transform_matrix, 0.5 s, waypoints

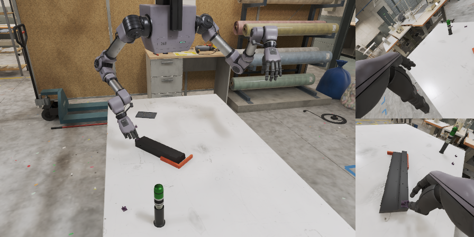R 187 -299 80, -15 32 -93, 99 2 -15, 3, tips 15 33 124, 22 60 126, 5 44 74, -11 40 66, -27 38 59. L 500 331 460, 0 0 -100, -87 50 0, 96, tips 15 12 123, 26 -105 124, 5 -106 125, -16 -106 122, -40 -102 103. Base. Camera 1400 -666 831, -79 42 -45, 46 89 2
right matrix: 0.033 0.989 -0.147 0.187 0.946 0.017 0.323 -0.299 0.322 -0.150 -0.935 0.080; gripper: 0.003; thumb: 0.015 0.033 0.124; index: 0.022 0.060 0.126; middle: 0.005 0.044 0.074; ring: -0.011 0.040 0.066; little: -0.027 0.038 0.059
left matrix: -0.499 -0.867 -0.001 0.500 -0.867 0.499 0.005 0.331 -0.004 0.003 -1.000 0.460; gripper: 0.096; thumb: 0.015 0.012 0.123; index: 0.026 -0.105 0.124; middle: 0.005 -0.106 0.125; ring: -0.016 -0.106 0.122; little: -0.040 -0.102 0.103
base: 0.000 0.000 0.000

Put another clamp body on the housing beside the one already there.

right matrix: 0.033 0.989 -0.147 0.187 0.946 0.017 0.323 -0.314 0.322 -0.150 -0.935 0.093; index: 0.021 0.059 0.126; middle: 0.005 0.044 0.073; ring: -0.011 0.040 0.065; little: -0.027 0.037 0.058
left matrix: -0.499 -0.867 0.000 0.500 -0.867 0.499 0.005 0.331 -0.004 0.003 -1.000 0.460
